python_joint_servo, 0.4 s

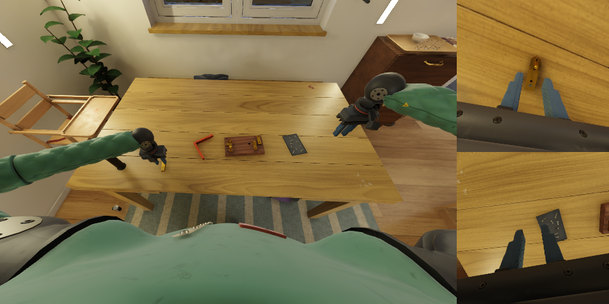R joints 56 81 -64 127 -98 86 -142, 561 -448 270, 0 1 -100, -11 99 1, 26. L joints 30 71 -62 125 58 -76 61, 509 383 46, 0 0 -100, 15 -99 0, 30. Torso joints 777. Camera 129 3 763, 54 2 -84, 4 -100 0
right.servo_j([0.979, 1.422, -1.122, 2.215, -1.718, 1.500, -2.472])
right.gripper.move(0.026)
left.servo_j([0.518, 1.243, -1.076, 2.174, 1.014, -1.326, 1.065])
left.gripper.move(0.030)
torso.move(0.777)

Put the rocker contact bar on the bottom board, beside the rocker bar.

right.servo_j([0.979, 1.421, -1.122, 2.215, -1.719, 1.501, -2.471])
left.servo_j([0.491, 1.223, -1.090, 2.145, 0.979, -1.299, 1.072])
